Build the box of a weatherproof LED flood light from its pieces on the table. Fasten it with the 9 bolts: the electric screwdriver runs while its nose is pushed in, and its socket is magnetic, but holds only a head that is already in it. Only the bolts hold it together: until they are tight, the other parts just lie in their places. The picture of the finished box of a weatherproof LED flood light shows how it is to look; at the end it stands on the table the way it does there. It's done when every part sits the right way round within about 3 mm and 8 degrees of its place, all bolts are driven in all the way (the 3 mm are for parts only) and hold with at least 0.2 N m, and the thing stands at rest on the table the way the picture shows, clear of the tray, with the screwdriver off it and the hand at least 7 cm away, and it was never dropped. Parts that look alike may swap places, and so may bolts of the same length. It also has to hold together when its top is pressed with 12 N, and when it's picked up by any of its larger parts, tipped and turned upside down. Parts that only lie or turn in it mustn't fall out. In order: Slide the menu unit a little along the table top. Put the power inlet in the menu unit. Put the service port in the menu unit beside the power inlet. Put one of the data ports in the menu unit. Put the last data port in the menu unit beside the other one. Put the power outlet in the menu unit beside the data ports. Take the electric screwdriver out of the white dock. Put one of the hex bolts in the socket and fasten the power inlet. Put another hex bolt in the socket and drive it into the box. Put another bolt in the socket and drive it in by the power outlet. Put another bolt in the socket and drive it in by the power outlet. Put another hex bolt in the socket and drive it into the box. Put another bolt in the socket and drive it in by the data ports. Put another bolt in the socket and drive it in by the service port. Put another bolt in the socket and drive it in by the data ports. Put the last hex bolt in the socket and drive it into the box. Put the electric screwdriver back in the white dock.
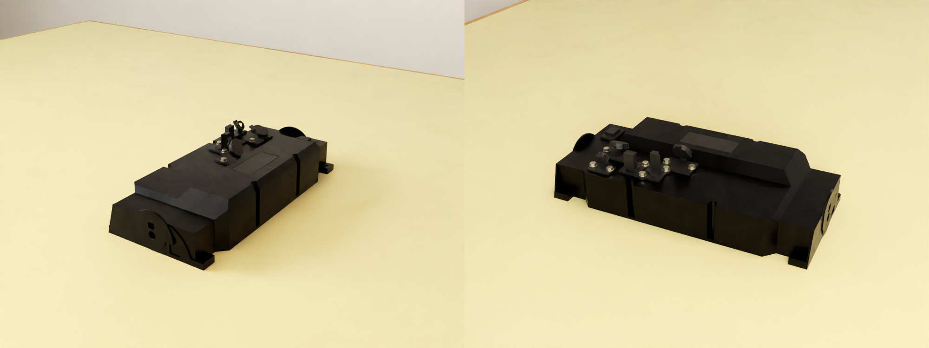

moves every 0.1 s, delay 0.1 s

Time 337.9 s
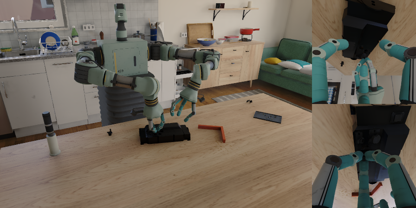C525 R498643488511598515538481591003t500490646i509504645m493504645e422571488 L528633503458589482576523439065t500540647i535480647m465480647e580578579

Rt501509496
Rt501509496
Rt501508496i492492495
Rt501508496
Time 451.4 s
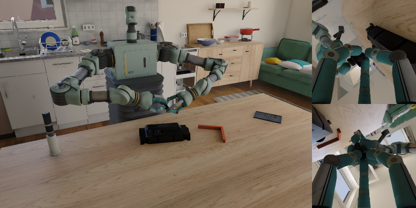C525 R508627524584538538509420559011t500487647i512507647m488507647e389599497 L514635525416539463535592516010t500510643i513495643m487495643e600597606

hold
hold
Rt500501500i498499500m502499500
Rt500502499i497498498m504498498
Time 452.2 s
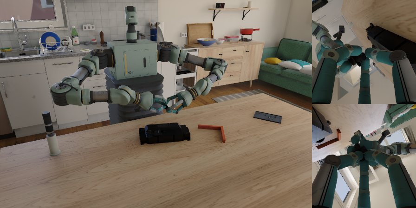C525 R509627524584538538509420559004t500490645i508505645m492505645e389599497 L514635525416539463535592516010t500510643i513495643m487496643e600597606

hold
R500499501
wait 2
R500499502
hold
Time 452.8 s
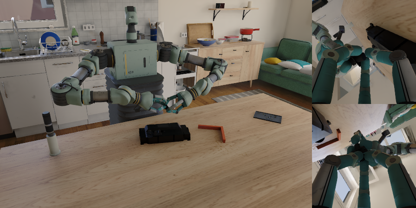C525 R509627524584538538509420559003t500490645i508505645m492505645e390599497 L514635525416539463535592516010t500510643i513495643m487496643e600597606

hold
R500499501
hold
hold
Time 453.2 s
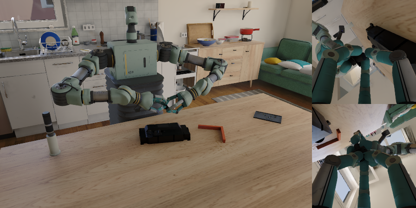C525 R509627524584538538509420559003t500490645i508505645m492505645e390599496 L514635525416539463535592516009t500510643i513495643m487496643e600597606

hold
hold
Rm506495496
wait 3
Rm506496497 L500499500t500502501i495500499m505500499
Ri495497498 L500500500t500506502i500497501m501497501
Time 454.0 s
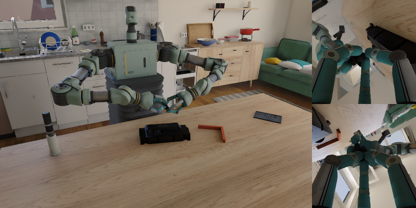C525 R509627524584538538509420559003t500490645i508505645m492505645e390599496 L514635525416539463535592516009t500510643i513495643m487496643e600597606

L501501501t500509504i503495503m497495503
Rm506495496 L501502501i504495503m496494503
L502503502i504495503m496495502
L502503502
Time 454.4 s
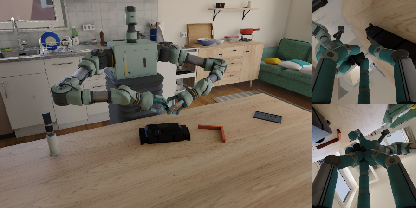C525 R509627524584538538509420559003t500490645i508504645m492505646e390599496 L515635525416539463535592516021t500519647i516491646m484491646e600598606

L503502504t500501500m499499500
L503500506t500502500i501499500m499500500
L506497513t500509500i507496500m493496500
L510492521t500502500i501500499m499500500
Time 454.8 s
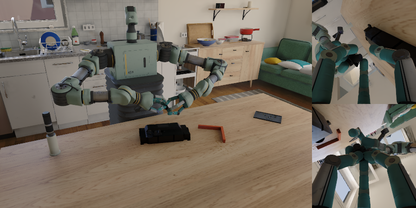C525 R509627524584538538509420559003t500490645i508504645m492504645e390599496 L516636526416539463535592516026t500521647i518489647m482489647e600598607

Rt500505498 L514488529t500509500i507496500m493496500
L515485533t500503500i502500500m498499500
L513487529t500510500i509495500m491495500
L509490522t500513500i512493500m488493500
